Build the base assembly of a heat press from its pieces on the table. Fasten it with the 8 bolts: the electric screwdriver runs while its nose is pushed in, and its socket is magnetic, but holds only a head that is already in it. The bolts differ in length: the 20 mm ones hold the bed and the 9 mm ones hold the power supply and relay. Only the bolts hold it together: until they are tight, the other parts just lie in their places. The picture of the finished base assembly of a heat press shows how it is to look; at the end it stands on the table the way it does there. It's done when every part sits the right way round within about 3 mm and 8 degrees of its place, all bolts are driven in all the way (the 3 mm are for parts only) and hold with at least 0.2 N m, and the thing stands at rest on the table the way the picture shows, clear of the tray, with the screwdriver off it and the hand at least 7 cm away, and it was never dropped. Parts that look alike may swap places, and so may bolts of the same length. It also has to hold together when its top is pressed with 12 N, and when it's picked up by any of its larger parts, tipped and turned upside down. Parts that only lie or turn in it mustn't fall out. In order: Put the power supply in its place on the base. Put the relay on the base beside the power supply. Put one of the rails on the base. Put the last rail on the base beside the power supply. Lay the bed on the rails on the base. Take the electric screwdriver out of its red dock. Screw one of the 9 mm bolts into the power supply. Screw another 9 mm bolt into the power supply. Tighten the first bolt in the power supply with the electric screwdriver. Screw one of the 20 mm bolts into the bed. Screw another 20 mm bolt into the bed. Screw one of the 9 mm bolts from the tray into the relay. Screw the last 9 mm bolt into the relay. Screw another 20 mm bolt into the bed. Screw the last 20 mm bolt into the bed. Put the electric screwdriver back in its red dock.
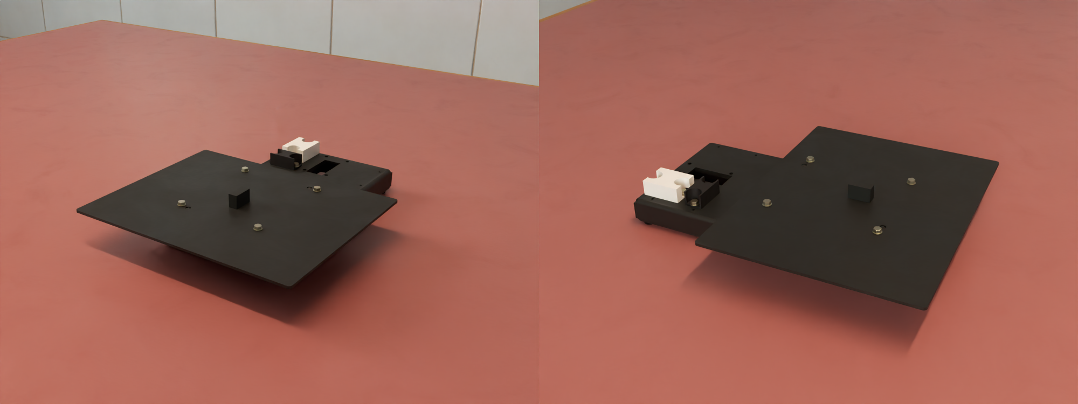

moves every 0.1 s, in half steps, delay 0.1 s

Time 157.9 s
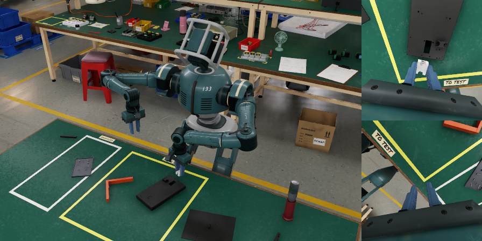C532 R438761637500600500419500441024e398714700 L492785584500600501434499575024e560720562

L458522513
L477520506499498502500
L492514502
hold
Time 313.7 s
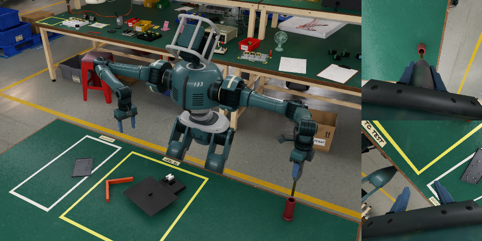C532 R427761643500600500419501441060e388698706 L614739528499600500563500578037e628708598

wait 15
B500498500
B500492500
B500484500
B500477500
B500474500
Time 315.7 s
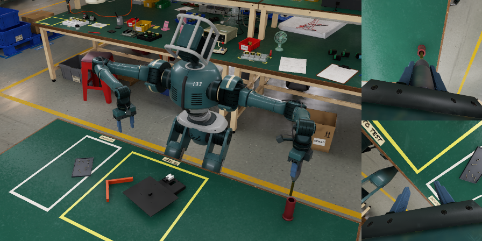C532 R424761645500600501419501441060e383698709 L611739530499600500563500578037e623708601

B500477500
B500485500
hold
hold
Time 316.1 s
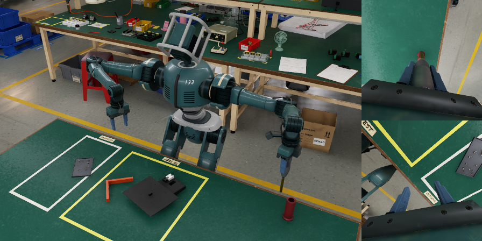C532 R416761649501600500419501441060e377698713 L603739535500600500563500578037e617708605

hold
hold
hold
hold
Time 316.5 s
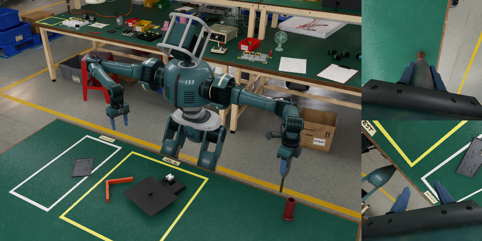C532 R416761649500600500419501441060e377698712 L604739534499600500563500578037e617708604

hold
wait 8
R497500498
R488502492
R475504486500500500540
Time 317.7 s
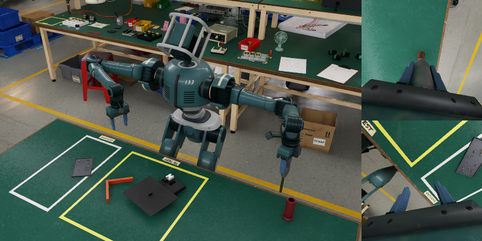C532 R416761648500600500419501441060e377699712 L604739534499600500563500578037e617708604

R462506475500500500540
R446512465500500500540
R433518456500500500537
R425526453
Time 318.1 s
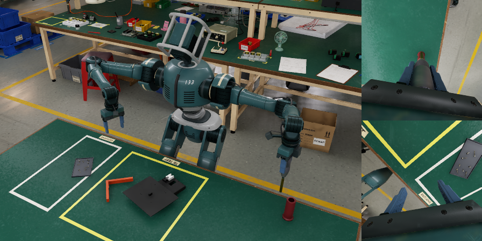C532 R407763642501600501419501441086e377700710 L604739534499600500563500578037e617708604

R422530451
R422534451e499502466
R421536448
R421540448
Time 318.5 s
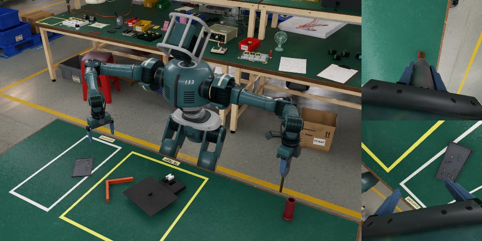C532 R391770632501600501419501441109e377701703 L604739534499600500563500578037e617708604

R421544448
R425546451
R435542457
R446536465
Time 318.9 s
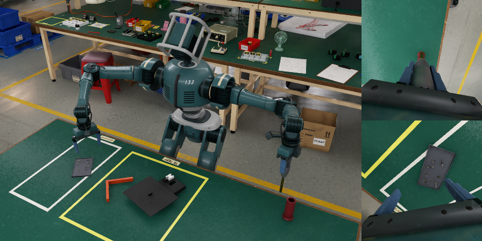C532 R375779621501600501419501441109e377705692 L604739534499600500563500578037e617708604

R463526476
R478516486
R490508493
R497502498499500502500
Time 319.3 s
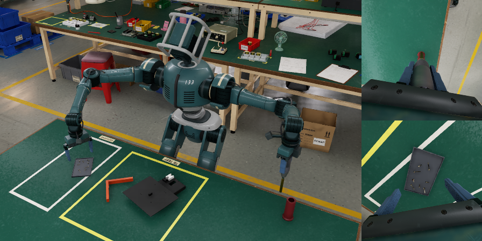C532 R368784616501600501419501441109e378707687 L604739534499600500563500578037e617708604

R500500500
hold
hold
hold
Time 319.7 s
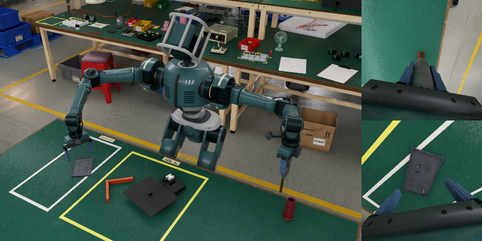C532 R368784616500600500419500441109e378707687 L604739534499600500563500578037e617708604

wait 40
R500500500500496500500
R501502498500488500460
R502504497500476500460
R503504492498466499460e503496492
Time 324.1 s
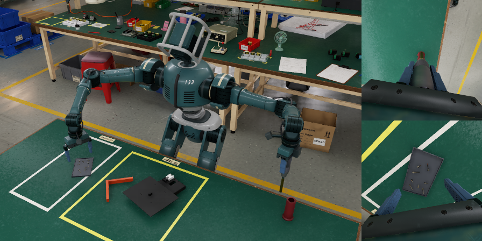C532 R368784616500600501425500434099e378707687 L604739534499600500563500578037e617708604

R504504491498456499460
R504504491500448500460
R504506491500444500460
R504510491500442500460
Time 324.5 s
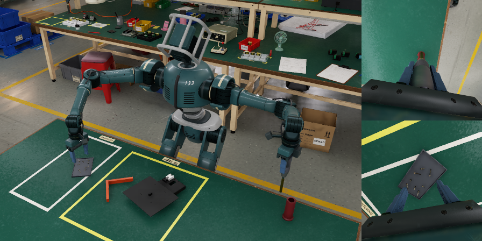C532 R369785614500600500453500412063e379707685 L604739534499600500563500578037e617709604

R505510489500442500460
R506510487500442500460
R505510489500442500464
R504510491500442500500
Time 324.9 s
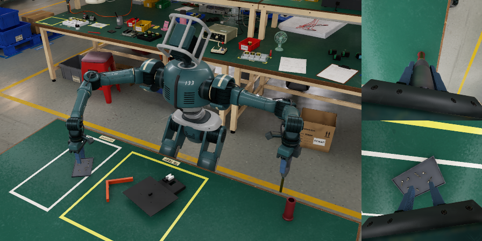C532 R370788611500600500494500400027e380709682 L604739534499600500563500578037e617709604

R504510491500442500500
R505512489500442500500
R505512489500442500500e503502488
R507514490500442500500
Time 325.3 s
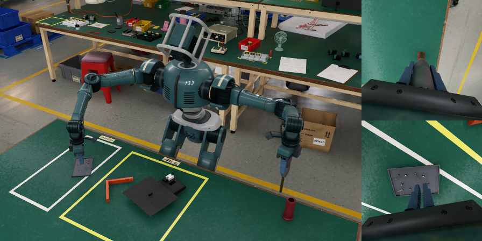C532 R371790609500600500535500406008e380711680 L604739534499600500563500578037e617709604

R505514492498444499500
R504516491498444499500
R503516492499452502500
R504518493500462500500
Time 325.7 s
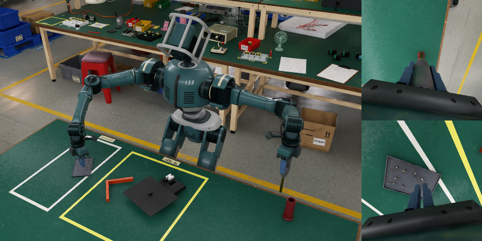C532 R372793607500600500569500427008e381713678 L604739534499600500563500578037e617708604

R503518495500474500500
R501516496500486500500
R500510500
R500504500
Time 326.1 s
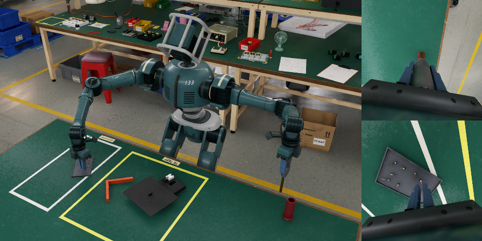C532 R372796606500600500577500437008e382715676 L604739534499600500563500578037e617708604

hold
R500500500500500500500
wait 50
R500502500
R500504500500498500500
R500508500
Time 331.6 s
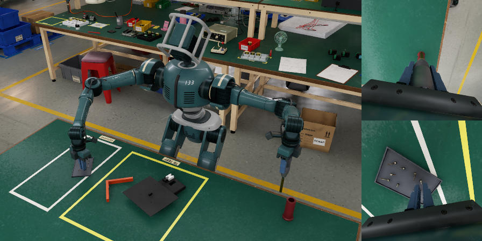C532 R372797606500600500577500437008e382715676 L604739534499600500563500578037e617708604

R500510500500498500500
R498512499500498500500
R498510499
R500510500
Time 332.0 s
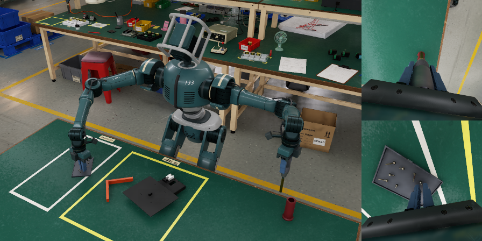C532 R372799606500600500578500438008e382716675 L604739534499600500563500578037e617708604

R500508500
R500506500
hold
R500502500
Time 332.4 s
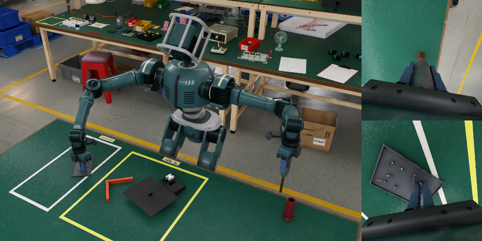C532 R372800606500600500578500438008e382717675 L604739534499600500563500578037e617708604

R500502500
R500504500
hold
R500500500
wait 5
R500500500500500500492
hold
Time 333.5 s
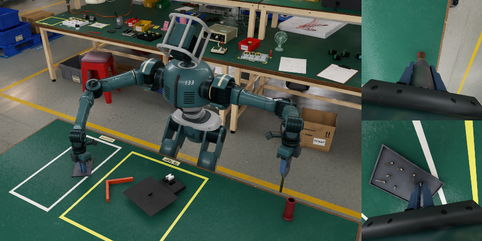C532 R372800606500600500578500438007e383717675 L604739534499600500563500578037e617708604

hold
hold
hold
hold
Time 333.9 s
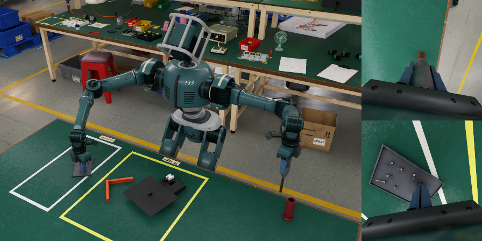C532 R372800606500600500578500438001e383717675 L604739534499600500563500578037e617708604

hold
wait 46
R500498500 L496496502
R500490500 L487496506
R506480499497502498500 L471494512
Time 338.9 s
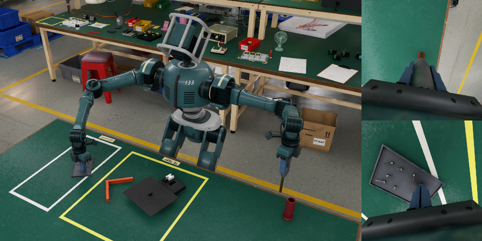C532 R372800606500600500578500438001e382717675 L602739535499600500563500578037e617708604

R518470498494508491500 L451490520
R535464494490518482500 L432486527
R554460490487528472500 L417484532
R572460485484536463500 L408484535
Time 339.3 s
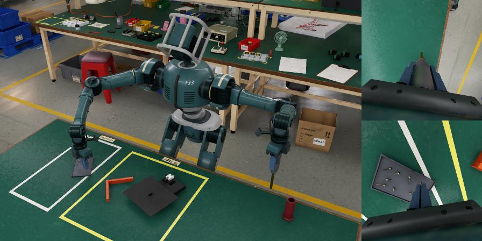C532 R379792605511599493569487429001e380715680 L589737540500600500563500578037e617708604

R586466482484542456500 L404486537
R591472481485546450500 L404488537
R594474480487546446500 L405488536
R594474480490544443500 L405490536
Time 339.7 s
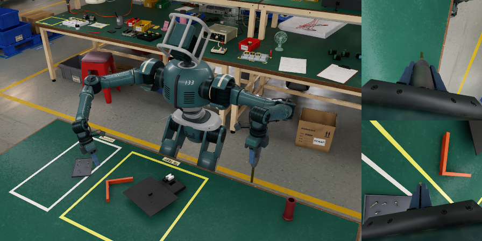C532 R398786601539589475534461415001e378717687 L569735547500600500563500578037e614708601

R596476481495542439500e497524527 L402490536
R595478483496538437500 L402492536e465488465
R593480482499536435500 L404492537
R591480481502532435500 L403494539
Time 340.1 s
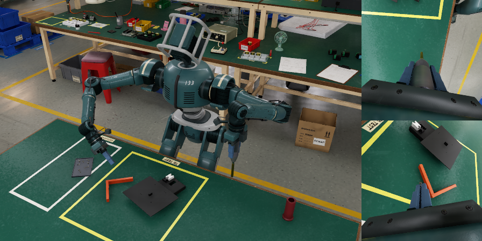C532 R418781597564564458489453412001e378723692 L549733555500600500563500578037e607706593

R591482481503526433500 L403496539
R590484483505522434500 L402496536
R588488486508520433500 L404496537
R584490485508516433500 L405496538e434484462
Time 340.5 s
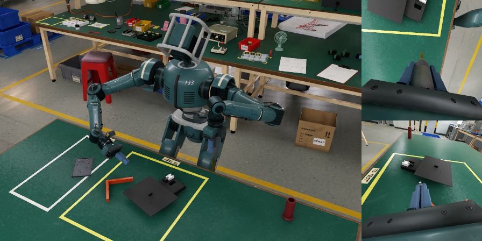C532 R437777594579532448455472415001e381736693 L528733562500600500563500578037e595704584

R575492487507510438500 L405498538e433470468
R561494490508506448500 L404500537
R545498494505504463500 L404500537e422476473
R527500496503502478500 L404500537
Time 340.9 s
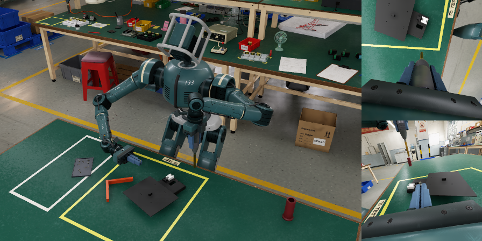C532 R451776592583504444444497417001e388749691 L508733570500600500563500578037e579699577

R513500499502500489500 L402498536
L401500538
L403502539
L404502537e407486496
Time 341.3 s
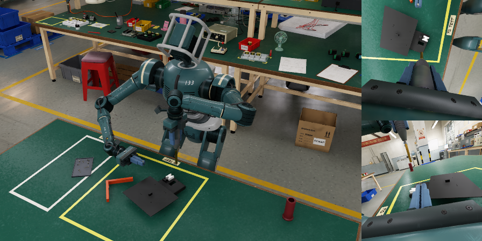C532 R452776591583500444444500417001e389751691 L487734578500600500563500578037e560697573

L404504537502502501500
L405504536
L408508535
L414508532
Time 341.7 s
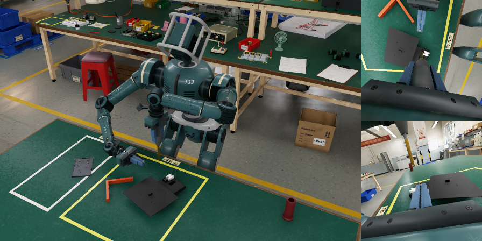C532 R452776591583500444444500417001e389751691 L467735585500600501563499577037e539695575

L428514529
L444516523
L465516513
L482510505
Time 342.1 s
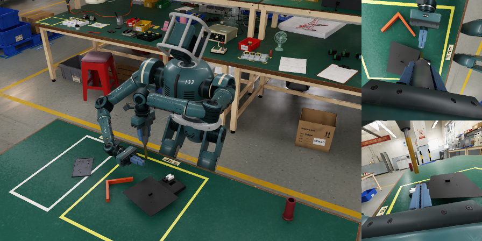C532 R452776591583500444444500417001e389751691 L454739590500600501563499577037e527696578

L494506501
hold
L500498500
hold
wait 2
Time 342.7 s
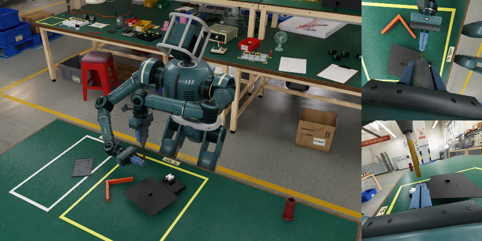C532 R452776591583500444444500417001e389751691 L453740590500600501563499577037e527696578

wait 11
R500500500500500500509
hold
R500500500500500500509
R500500500500500500509
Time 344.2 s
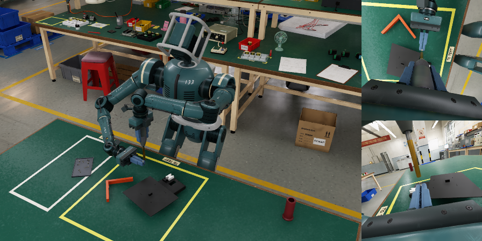C532 R452776591583500444444500417002e389751691 L453740590500600501563499577037e527696578

R500500500500500500509
hold
R500500500500500500509
hold
L497502501
L488510500
L486514500
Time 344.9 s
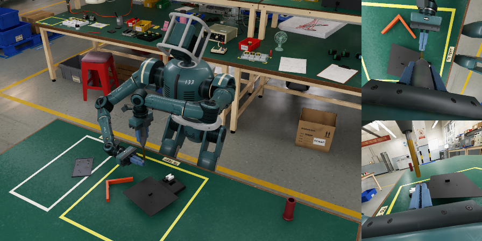C532 R452776591583500444444500417002e389751691 L453740590500600501563499577037e526697578

L492512502
L499508502
L500506500
R500498500498500499509 L500508500
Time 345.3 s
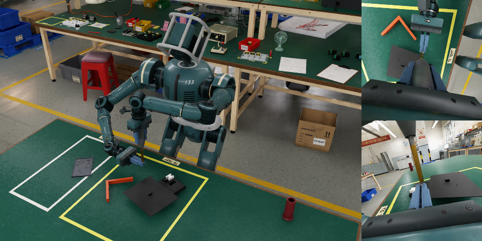C532 R452777591583501444444500417003e389751691 L451743591500600501563499577037e525698578

L500510500
L502510501
hold
L500500500
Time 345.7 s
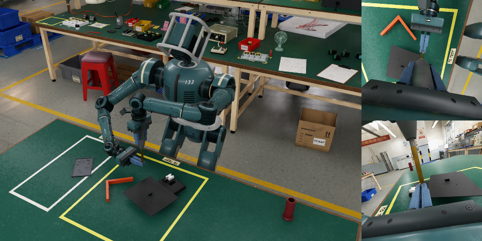C532 R452777591583501444444500417002e389751691 L451744591500600501563499577037e525698578

L500492500
L501490503
R502496501500500500500 L501492506
L501494506
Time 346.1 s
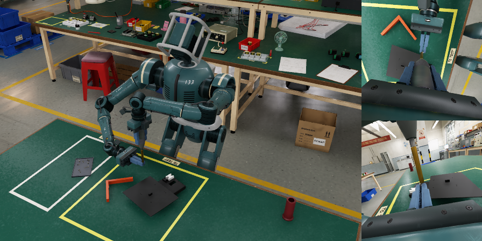C532 R452776591583500444444500417002e389751691 L451743591500600501563499577037e525698578

L501496506
hold
hold
hold
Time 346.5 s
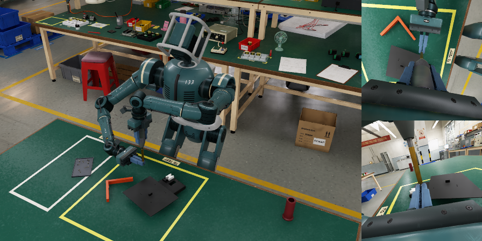C532 R452776591583500444444500417002e389751691 L452742592500600501563499577037e525698578

hold
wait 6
R500500500500500500490
L502498501
hold
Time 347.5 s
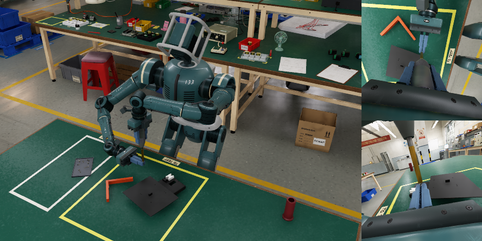C532 R452776591583500444444500417001e389751691 L452742592500600501563499577037e525698578

L501502498
L501504498
L500508500
L502512501
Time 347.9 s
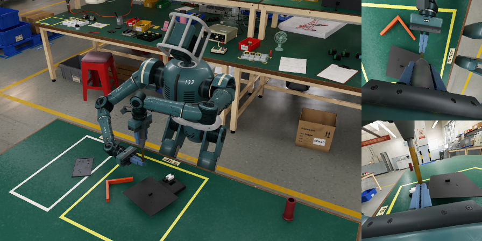C532 R452777591583501444444500417001e389751691 L452743591500600501563499577037e525698578

L500514500
L500514500
R500492500
L501510503
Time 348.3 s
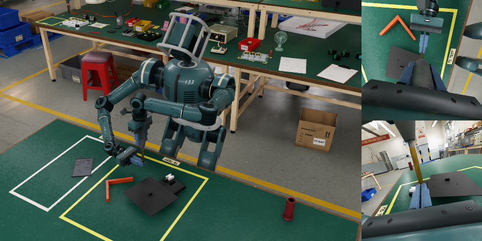C532 R452777592583502444444500417001e389751691 L452745591499600501563500578037e525699578

L502506501
L502500501
L502498501
L502496501
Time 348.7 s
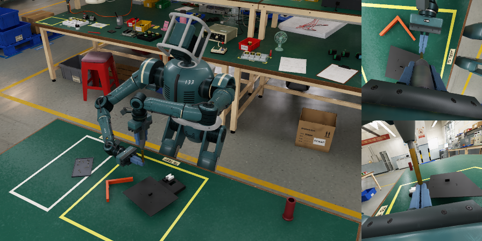C532 R452776591583501444444500417001e389751691 L452744591499600501563499578037e525699578

L502498501498500499500
hold
hold
hold
hold
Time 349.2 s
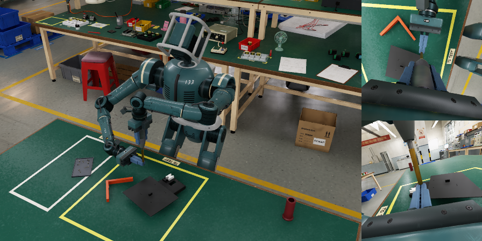C532 R452776591583501444444500417001e389751691 L452743592499600501563500578037e525698578

hold
hold
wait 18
R500498500498500499515
R500498500498500499513
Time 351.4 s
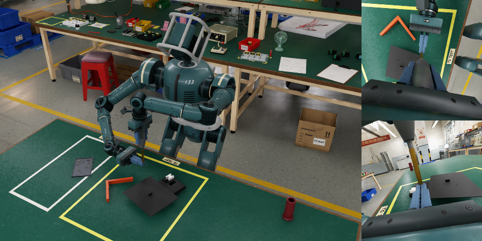C532 R452776591583501444444500417001e389751691 L452744592499600501563500578037e525698578

hold
hold
hold
R498504503
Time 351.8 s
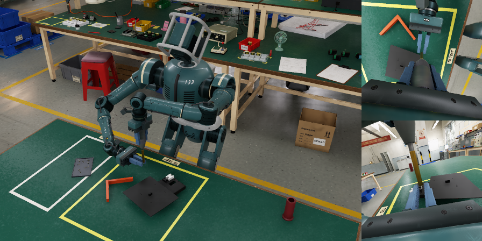C532 R452776591583500444444500417014e389751691 L452744592500600501563499578037e525698578

R495502504
R488502507504500501500 L504496498
R480500513511500498495 L512496496
R467500517522502495500 L524498492
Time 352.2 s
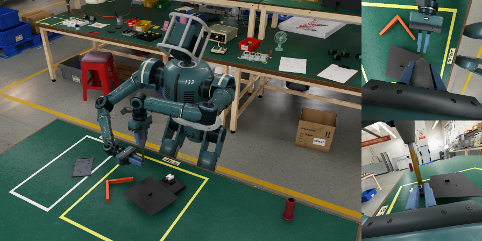C532 R451776592583501444444502417014e388750692 L452744591500600501563500578037e526698578

R458500520536504492500 L538502486
R454502520552506491500 L552510479
R452502519564508487500e466430509 L563516477
R450502518569510486500 L567524477e569508483
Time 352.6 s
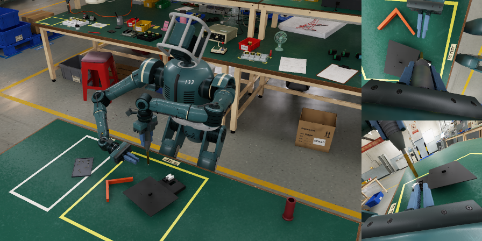C532 R442777596581513443442529424008e382739696 L461745588500600501563500578037e537700574

R450504518572514485500 L566530476
R450504518571518487500 L554534480
R450508518571522487500 L541540484
R450506518571526487500 L525536490
